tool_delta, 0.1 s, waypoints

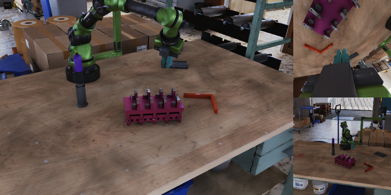R 88 423 1019, 1 89 45, -88 -20 42, 6. Camera 631, 1 49 87, 100 -2 0

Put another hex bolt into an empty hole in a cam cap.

R560438484538473513494
